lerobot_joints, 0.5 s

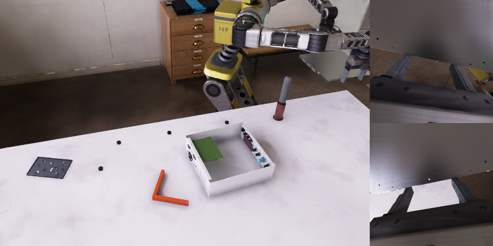R joints 93 1 -104 44 -75 83 -83, 566 -24 894, -4 5 -100, 83 56 -1, 84. L joints 99 55 -105 114 -88 77 2, 409 212 893, 3 -5 -100, -83 -56 0, 84. Torso joints 368. Base. Camera 264 -1513 1710, -27 71 -65, 94 35 0
{"right_j1.pos": 93.0, "right_j2.pos": 1.0, "right_j3.pos": -103.6, "right_j4.pos": 43.6, "right_j5.pos": -74.6, "right_j6.pos": 82.8, "right_j7.pos": -82.9, "right_grip.pos": 76, "left_j1.pos": 99.1, "left_j2.pos": 55.0, "left_j3.pos": -105.1, "left_j4.pos": 113.9, "left_j5.pos": -88.2, "left_j6.pos": 77.4, "left_j7.pos": 2.1, "left_grip.pos": 76, "t1.pos": 368.1, "forward.pos": 0.0, "left.pos": 0.0, "turn_left.pos": 0.0}

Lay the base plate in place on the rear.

{"right_j1.pos": 93.8, "right_j2.pos": 8.8, "right_j3.pos": -103.1, "right_j4.pos": 53.2, "right_j5.pos": -73.8, "right_j6.pos": 81.2, "right_j7.pos": -78.4, "right_grip.pos": 76, "left_j1.pos": 98.1, "left_j2.pos": 48.1, "left_j3.pos": -103.2, "left_j4.pos": 109.9, "left_j5.pos": -87.3, "left_j6.pos": 75.8, "left_j7.pos": 1.4, "left_grip.pos": 76, "t1.pos": 368.3, "forward.pos": -0.8, "left.pos": -0.2, "turn_left.pos": 0.3}
